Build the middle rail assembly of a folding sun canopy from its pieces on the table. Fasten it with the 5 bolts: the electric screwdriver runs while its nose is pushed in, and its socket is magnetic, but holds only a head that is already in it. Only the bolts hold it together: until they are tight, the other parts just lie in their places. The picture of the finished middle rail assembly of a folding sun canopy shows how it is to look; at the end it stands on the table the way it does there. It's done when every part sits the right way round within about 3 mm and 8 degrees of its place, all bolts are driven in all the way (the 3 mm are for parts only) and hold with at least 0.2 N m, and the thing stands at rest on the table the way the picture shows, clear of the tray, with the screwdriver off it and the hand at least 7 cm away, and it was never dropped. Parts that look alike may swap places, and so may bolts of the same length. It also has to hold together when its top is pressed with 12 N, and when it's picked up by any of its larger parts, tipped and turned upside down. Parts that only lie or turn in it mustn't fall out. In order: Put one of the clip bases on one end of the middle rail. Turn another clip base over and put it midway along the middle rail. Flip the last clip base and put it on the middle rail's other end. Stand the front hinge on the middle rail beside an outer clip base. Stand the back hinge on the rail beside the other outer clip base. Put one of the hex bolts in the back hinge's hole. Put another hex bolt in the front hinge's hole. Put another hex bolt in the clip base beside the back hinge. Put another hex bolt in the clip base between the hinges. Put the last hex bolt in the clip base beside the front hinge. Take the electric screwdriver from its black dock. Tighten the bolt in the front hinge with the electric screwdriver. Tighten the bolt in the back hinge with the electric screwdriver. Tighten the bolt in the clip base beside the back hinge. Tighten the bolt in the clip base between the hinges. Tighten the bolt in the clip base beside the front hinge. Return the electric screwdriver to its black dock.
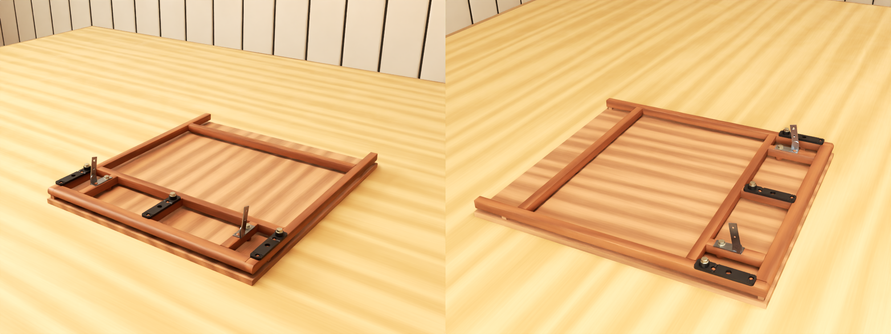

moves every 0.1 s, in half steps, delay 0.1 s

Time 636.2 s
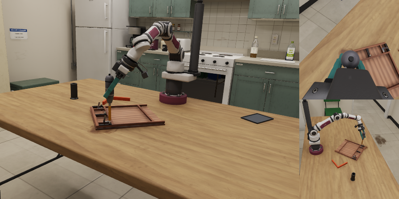C516 R460565497449586506502495600035

R500504500
R502504501
R502504501
R500502500
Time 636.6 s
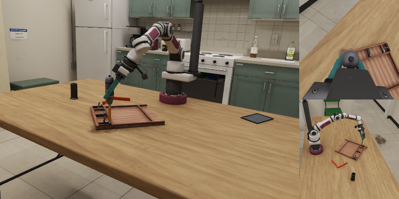C516 R460566497449586506502495600035

hold
R500502500
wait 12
R498502499
hold
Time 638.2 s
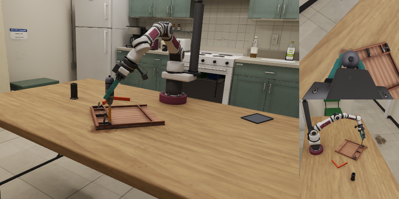C516 R460566497448585506502495600035

R499502497
R501502498499500502500
R503502499
R504502500
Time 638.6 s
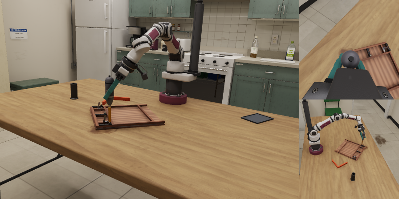C516 R460566497448585506502495600035

R503502502
R501502503
R498502503
R498502503
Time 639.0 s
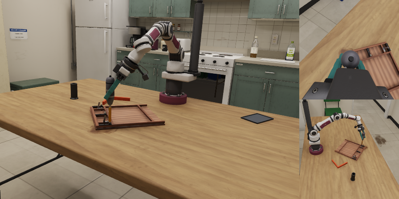C516 R460566497448585505502495600035

R496502502
R496502500
hold
R498502496
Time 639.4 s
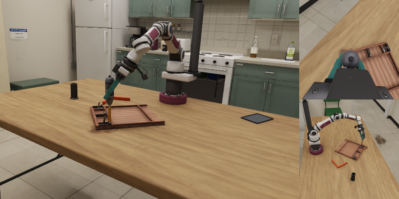C516 R459567497448586505502495600035

R500500496
R501500498
R502498501
hold
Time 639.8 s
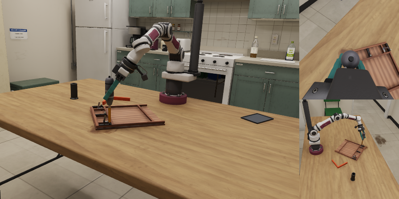C516 R459567497448585506502494600035

hold
hold
hold
hold
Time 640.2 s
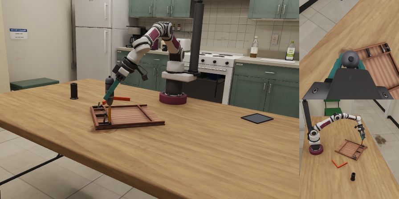C516 R460567497448585506502495600035

hold
hold
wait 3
R500500500
R500506500498500499500
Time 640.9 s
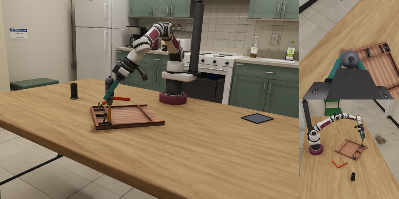C516 R460567497448585506502495600035

R501510503496500500500
R501512503
hold
hold
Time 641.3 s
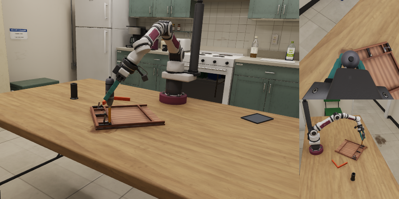C516 R460568498448585504502496600035

R499510502
hold
hold
R500510500498500499500
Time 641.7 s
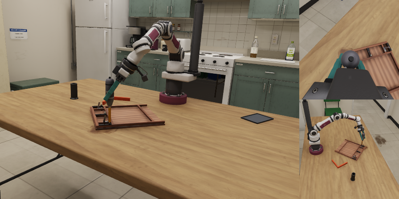C516 R460568498448585504502496600035

hold
hold
hold
R500510500
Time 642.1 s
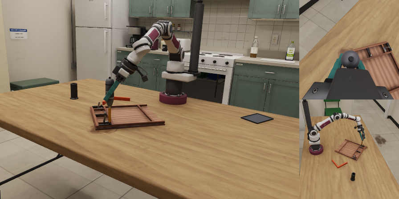C516 R460568498448585504502496600035

hold
hold
hold
R500510500
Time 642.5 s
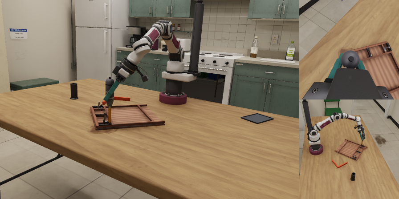C516 R460568498448585504502496600035

hold
hold
hold
R500510500
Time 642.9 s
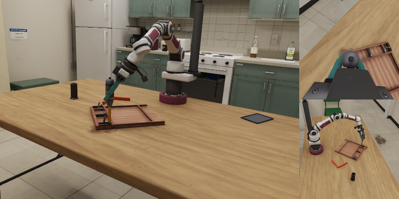C516 R460568498448585504502496600035

hold
hold
R500510500
hold
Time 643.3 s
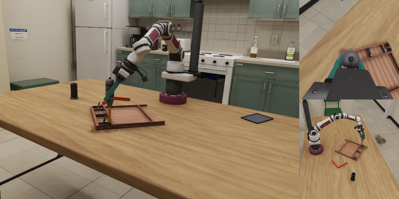C516 R460569498448585504502496600035

hold
R500510500
hold
hold
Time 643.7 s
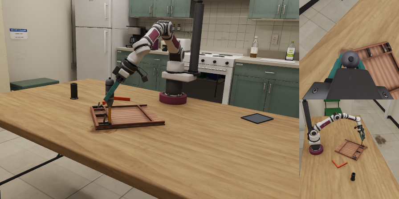C516 R460569498448585504502496600035

R500510500
hold
hold
R500510500
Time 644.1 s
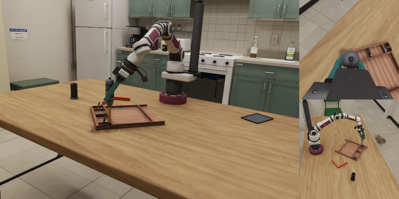C516 R460569498448585504502496600035

hold
hold
R500510500
hold
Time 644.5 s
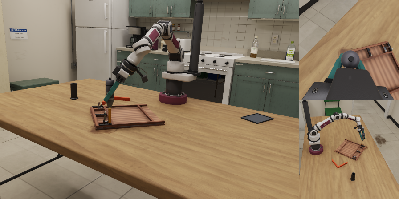C516 R460569498448585504502496600035

hold
R500510500
hold
hold
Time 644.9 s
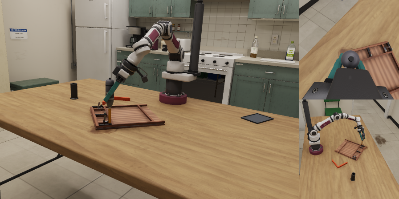C516 R460569498448585504502496600035

hold
R500510500
hold
hold
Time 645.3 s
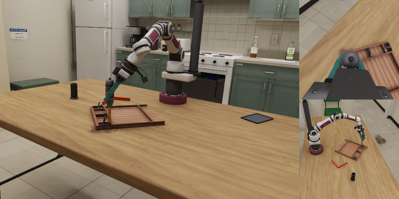C516 R460569498448585504502496600035

hold
hold
hold
hold
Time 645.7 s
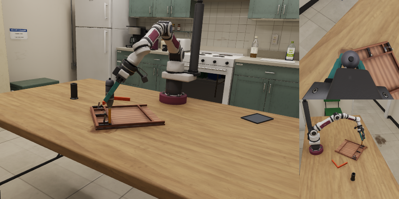C516 R460569498448585504502496600035

hold
hold
hold
hold
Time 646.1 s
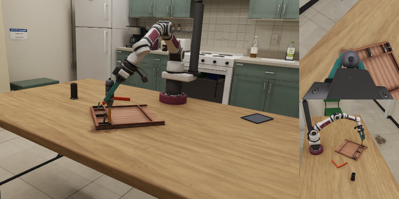C516 R460569498448585504502496600035

hold
hold
hold
hold
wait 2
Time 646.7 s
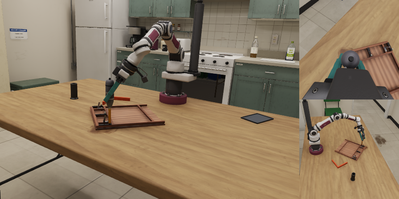C516 R460569498448585504502496600035

hold
hold
hold
hold
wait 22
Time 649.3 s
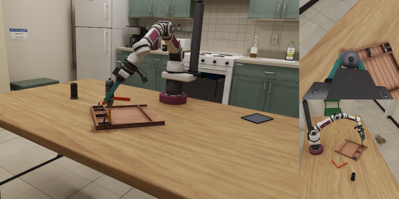C516 R460569498448585504502496600035

hold
hold
R503504499
R506500499499500502500
R510500499500500504500
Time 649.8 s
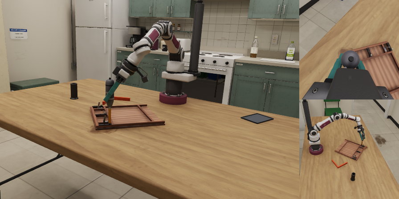C516 R460569498447585504502496600035

R513502498499500506500
R519504500500500512500
R524504499500500516500
R527504498498500518500
